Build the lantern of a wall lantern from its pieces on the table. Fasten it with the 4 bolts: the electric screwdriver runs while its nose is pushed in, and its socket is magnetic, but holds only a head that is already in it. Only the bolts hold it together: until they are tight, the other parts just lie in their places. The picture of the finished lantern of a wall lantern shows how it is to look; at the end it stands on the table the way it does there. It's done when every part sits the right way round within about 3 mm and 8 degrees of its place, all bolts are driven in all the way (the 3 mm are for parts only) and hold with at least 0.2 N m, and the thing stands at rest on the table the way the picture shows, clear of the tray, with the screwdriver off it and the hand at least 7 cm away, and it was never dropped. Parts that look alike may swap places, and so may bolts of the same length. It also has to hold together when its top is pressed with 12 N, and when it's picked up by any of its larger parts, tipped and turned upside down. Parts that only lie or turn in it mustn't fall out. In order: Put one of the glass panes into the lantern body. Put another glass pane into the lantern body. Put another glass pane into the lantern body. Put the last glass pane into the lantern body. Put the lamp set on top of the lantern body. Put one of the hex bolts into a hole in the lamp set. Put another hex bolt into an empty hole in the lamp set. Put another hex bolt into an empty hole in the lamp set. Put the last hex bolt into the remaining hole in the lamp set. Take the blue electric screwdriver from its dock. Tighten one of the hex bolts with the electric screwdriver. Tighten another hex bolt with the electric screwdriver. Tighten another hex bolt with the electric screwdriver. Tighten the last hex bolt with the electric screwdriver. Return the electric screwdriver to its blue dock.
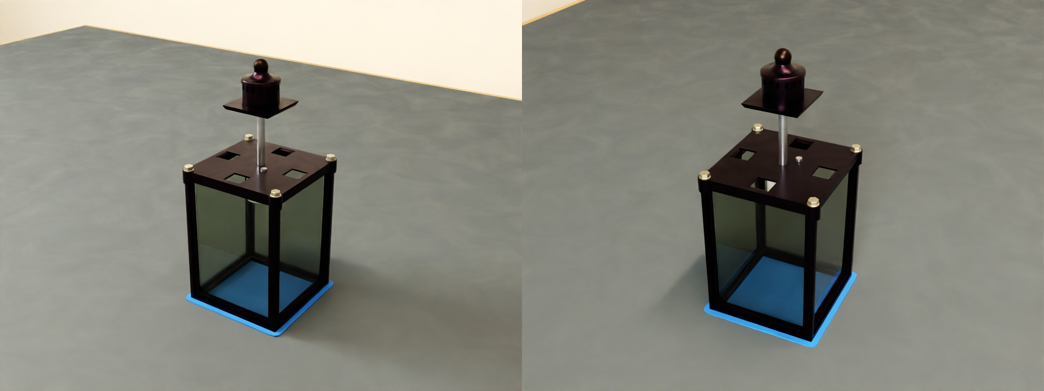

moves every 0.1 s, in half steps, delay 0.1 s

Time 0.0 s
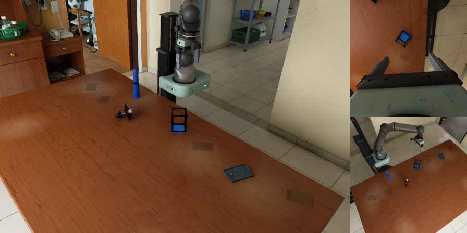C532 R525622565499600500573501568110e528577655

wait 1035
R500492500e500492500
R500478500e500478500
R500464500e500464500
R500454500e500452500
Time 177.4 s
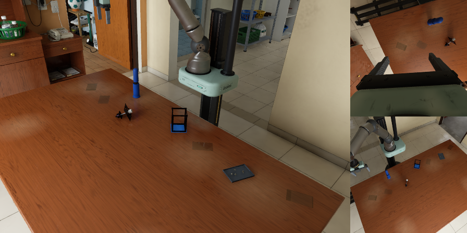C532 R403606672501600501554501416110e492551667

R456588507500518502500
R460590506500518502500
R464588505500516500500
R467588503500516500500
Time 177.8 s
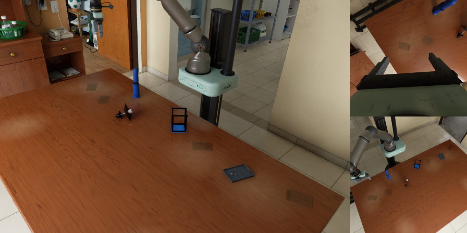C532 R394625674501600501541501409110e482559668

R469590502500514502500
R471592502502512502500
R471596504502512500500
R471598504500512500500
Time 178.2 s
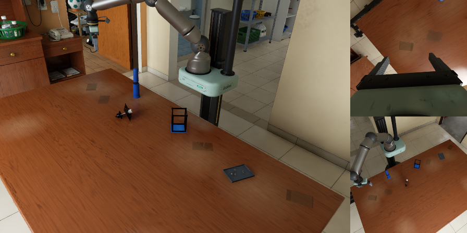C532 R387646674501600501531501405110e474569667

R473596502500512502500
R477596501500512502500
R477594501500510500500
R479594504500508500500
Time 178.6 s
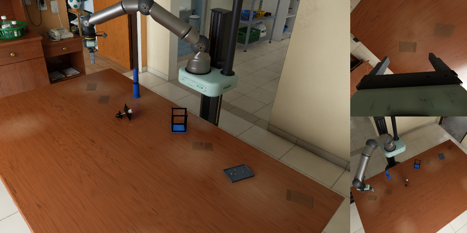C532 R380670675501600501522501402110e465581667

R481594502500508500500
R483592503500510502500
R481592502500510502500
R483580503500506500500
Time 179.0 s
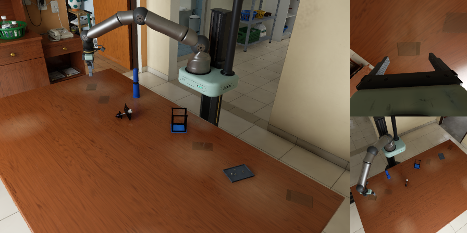C532 R376691676501600501515501401110e459596668

R489558502500504500500
R494534501
hold
hold
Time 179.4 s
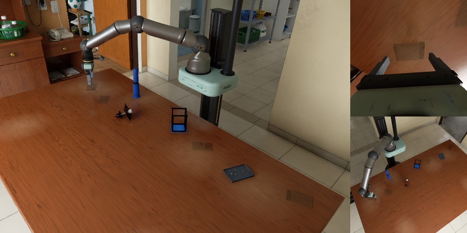C532 R374700676501600501513501401110e456603668

R500500500
hold
hold
hold
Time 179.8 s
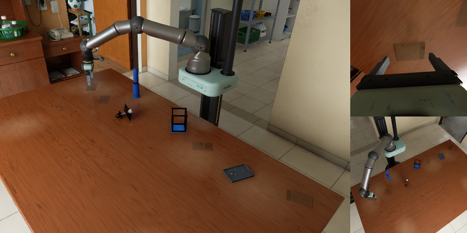C532 R374700676501600501513501401110e456603668

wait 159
R500504500500502500500
R500518498
R499530494
R499534494
R501528496
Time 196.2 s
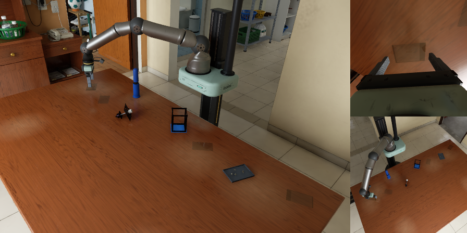C532 R374705675501600501512501401110e456607668

R500522498
R498516500
R500512500
R500510500
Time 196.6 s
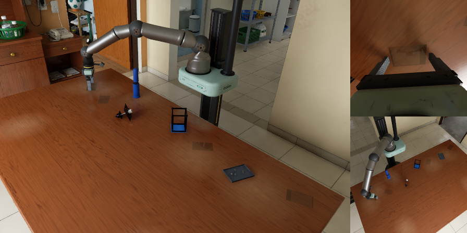C532 R374709675501600501512501401110e455610668

hold
R500504500500498500496
R500504500500486500500
R500504500500474500500
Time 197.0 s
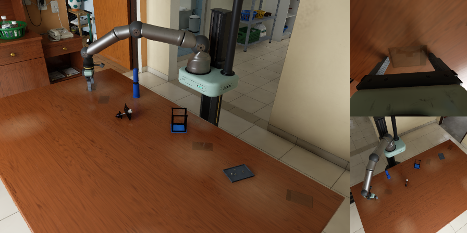C532 R374709675501600501514501401106e455610668

R502504500500466500500
R504502501500464500500
R502502500500464500500
R500502500500464500500
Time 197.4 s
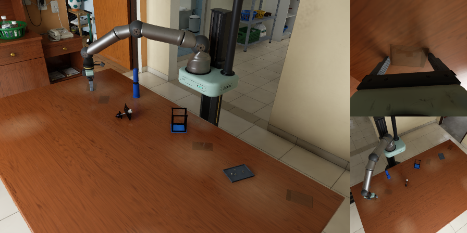C532 R375709675500600501541501409106e455609669

R500502500500464500500
R500502500500464500500
R502502502500464500500
R498502500500464500500
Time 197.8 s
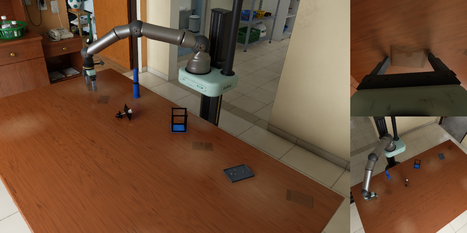C532 R375709675500600501561501421106e455609671

R500502502500464500500
R500502502500464502500
R500502500500464500500
R502502500500466500500
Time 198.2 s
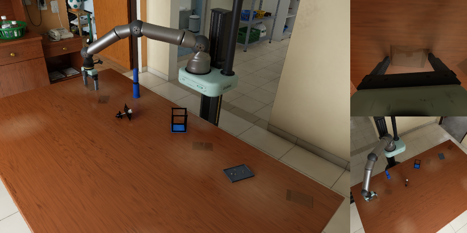C532 R375709675500600501583501444106e455610672

R500502500500466500500
R500502500500464500500
R500502502500464500500
R500502502500466502500
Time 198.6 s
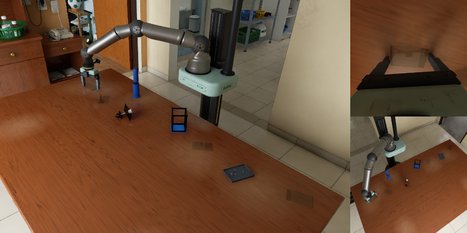C532 R375709675499600501593501464106e455610674

R498502498500466500500
R500502502500464500500
R500502500500464500500
R498502498500464500500
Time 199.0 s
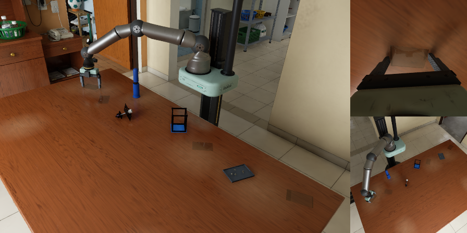C532 R376709675499600501600501494106e455610675

R500502500500464502500
R500502500500464500500
R499502504502466500500
R500502502500466500500
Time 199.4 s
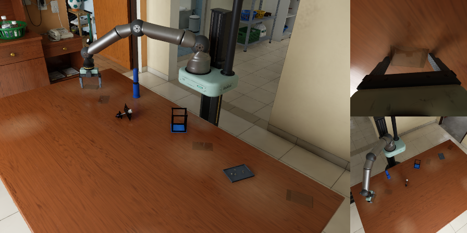C532 R376709675499600501598501518106e456610677

R500502500500468500500
R498502500500474502500
R498502498500486502500
R498502500500496500500
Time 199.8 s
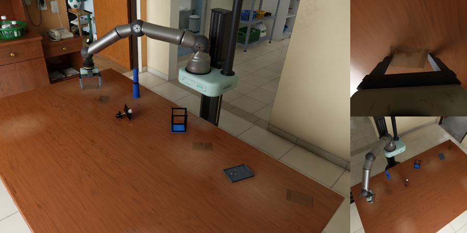C532 R376709675499600500592501538106e456610678

hold
hold
hold
hold
R500502502
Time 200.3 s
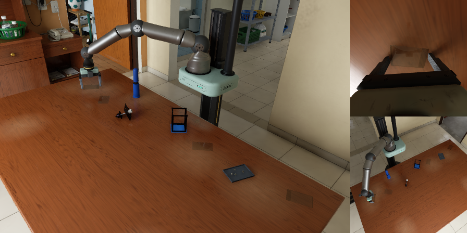C532 R376709675499600500592501539106e456610678

hold
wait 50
R498502500500508500500
R498502500500518500500
R498502500500524502500
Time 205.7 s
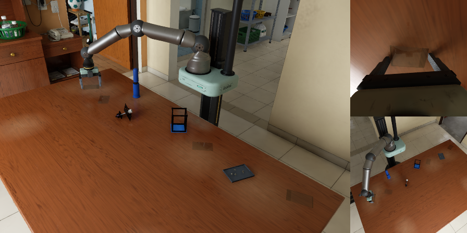C532 R376709675499600500594501534106e456610677

R498502500500526500493
R501504496500518500500
R499502496500508500500
R506502501500498500497
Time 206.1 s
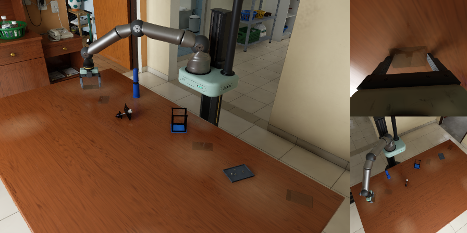C532 R376709675499600501598501522100e455610676

R518502504500488500500
R527502508500484498500
R529502510500484498496
R530502512500484498509
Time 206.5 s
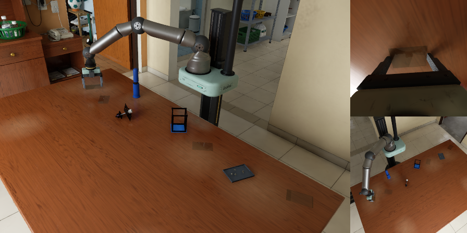C532 R380709676499600501595501532099e457605679

R530502512500484500500
R528502512500484500500
R528504512500484498500
R526502512500486498500
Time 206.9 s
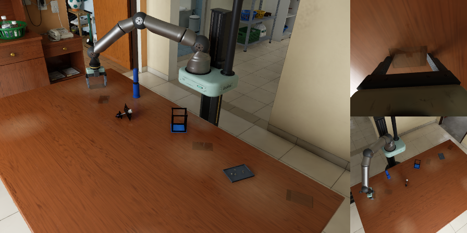C532 R386709679499600501590501543100e459599682

R528504514500486500500
R529504516500488500500
R527504518500488498500
R527502518500488498500
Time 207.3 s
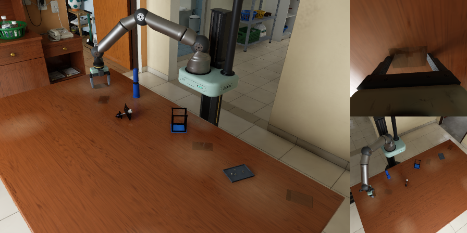C532 R392709682499600500586501552100e462595685

R527502518500490500500
R527504518500490498500
R523504517500490498500
R525504519500492498500
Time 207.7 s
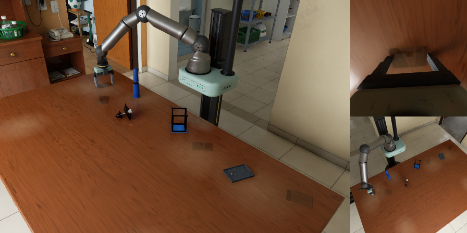C532 R397709685499600500581501559100e464591689

R526504520500492500500
R525504519500492500500
R523504519500494498500
R524502521500494500500
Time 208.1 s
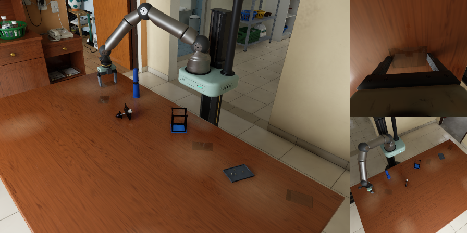C532 R403709690499600500577501564100e466588692

R524502523500494500500
R522502523502496498500
R521502519500496498500
R524500521500496500500
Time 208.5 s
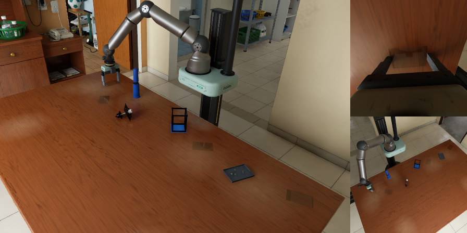C532 R407709693499600499575501567100e469586695

R523502525502498498500
R520502521502498498500
R522502521500498500500
R522502521500498500500
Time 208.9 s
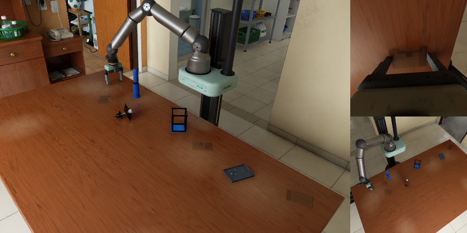C532 R413709699498600500573501568100e471583698

R520502521
R522502521500498498500
R523502525
R522502523502500498500
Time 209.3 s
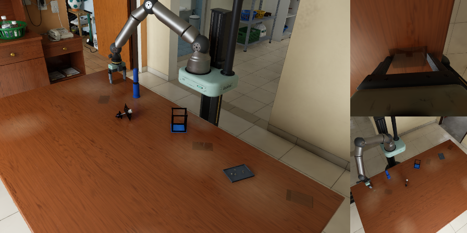C532 R417709703499600499572501569100e474582702

R522502521
R522502521
R522502521500502498514
R524502523
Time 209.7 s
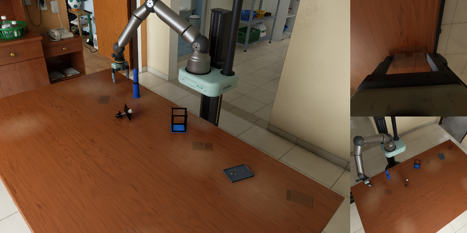C532 R422709708499600499573501569110e477580705

R520502521502502498500
R522502521
R526502524
R523502519
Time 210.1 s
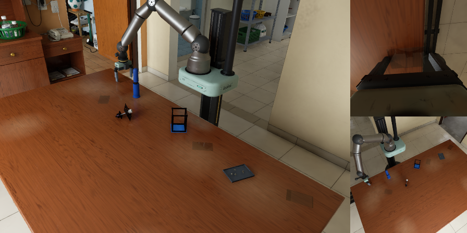C532 R427709712499600500573501568110e479578707

R523502519
R517492516
R507478508
R500462500
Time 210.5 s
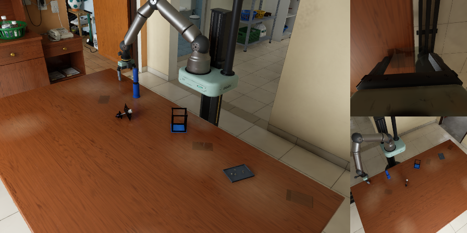C532 R430706715499600500573500568110e482576708

R500454500
R498458500
R498470498
R498482500
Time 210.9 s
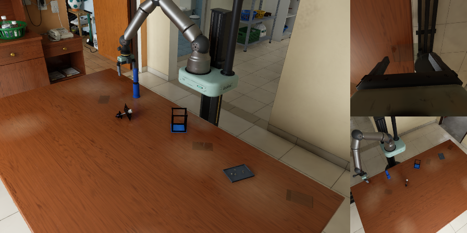C532 R430698715499600500573500568110e486570707

hold
hold
hold
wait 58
R502500500498506502460
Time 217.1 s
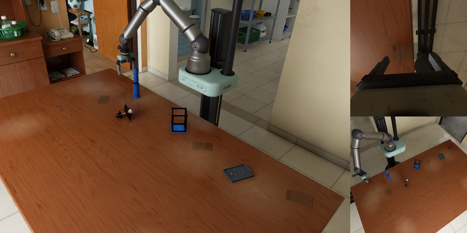C532 R430697715499600500573500568110e486570707

R507502506493516505460
R512502509489526506460
R512502509486530507460
R512502511486532509471
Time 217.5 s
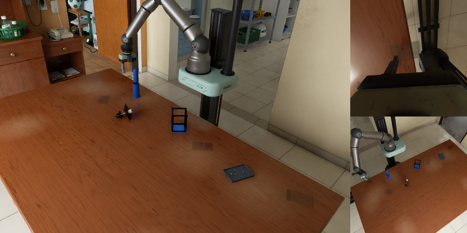C532 R432698716493599492585510551026e490570712

R514502511484532507500
R514502509484532507500
R512504511486532507500
R512504511486530507500
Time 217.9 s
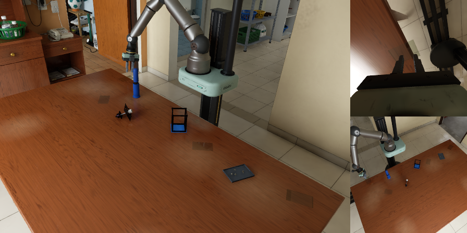C532 R435699718486598485594518530026e496570719

R512504511484530507500
R512502509482532507500
R509502506483532505500
R507500506481530504500
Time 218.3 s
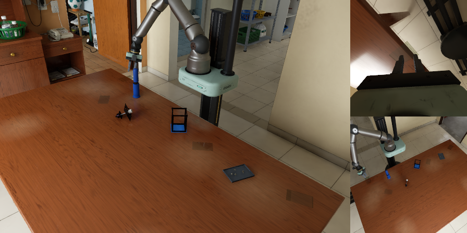C532 R437699720476594476597525501026e503572727

R505498505481530504500
R505498505479528502500
R504500501479528502500
R504498503477528501500
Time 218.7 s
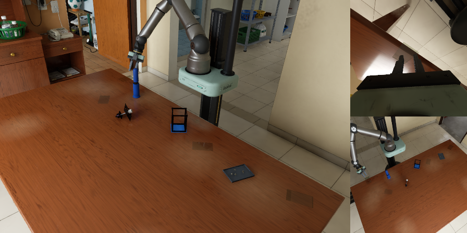C532 R438699721469590469594525479026e510575734

R502498502477528501500
R500498502478528499500
R502498502478528499500
R502498502477526501500
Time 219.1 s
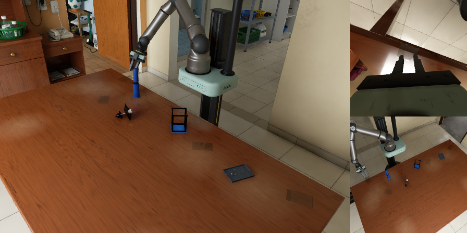C532 R438698721461584462587519455026e517579740

R502500500476526499500
R502502500476526497500
R502500502476524499500
R504502503474524499500
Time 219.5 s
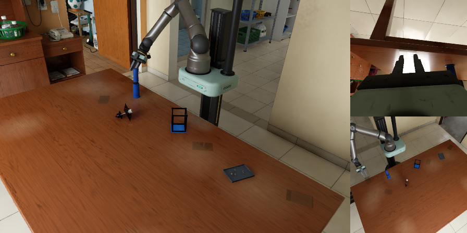C532 R438698722454576455576508436026e523585746

R504504501472524496500
R502504500473522494500
R504504503473520494500
R504506503471520494500e513528515
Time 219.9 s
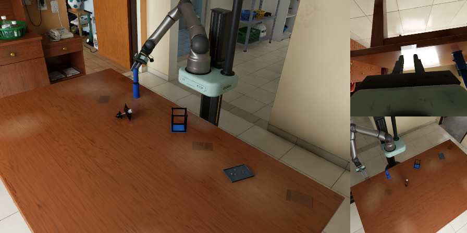C532 R439699722448567447562488423026e528592750

R504506503471520494500
R504506503471520494500
R503506505470520496500
R504506503471520494500
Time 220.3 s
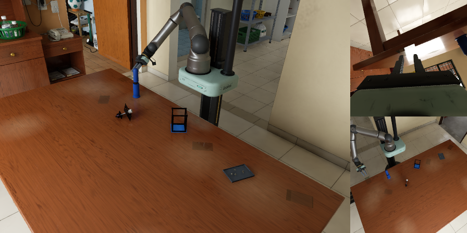C532 R439700723442558442551470419026e532599754

R504504503471518494500
R503504505471518494500
R501508504471516492500
R502508502469514491500
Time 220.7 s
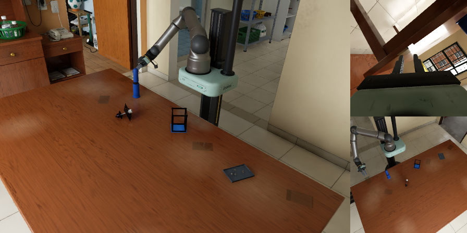C532 R440701724437548439537449422026e535605756

R502508500467514491500
R504508503467514491500
R504508501467510491500
R502506500467510491500
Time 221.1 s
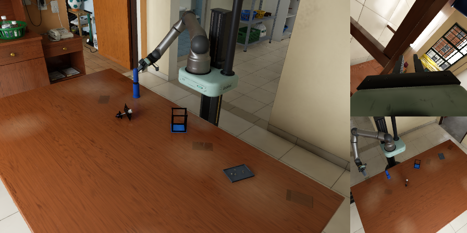C532 R440703725434536434526428435026e536613758

R502506500467510491500
R502508502467510491500
R502508502467508491500
R500508502467508491500
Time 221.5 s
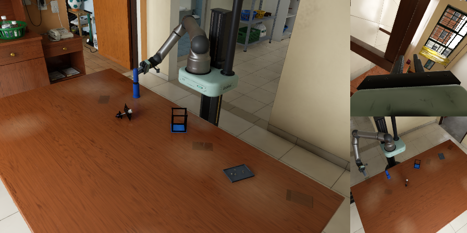C532 R441705725431522431515411457026e536620759

R502508502468510489500
R502508502468508489500
R498508498467506491500
R495508495467506491500
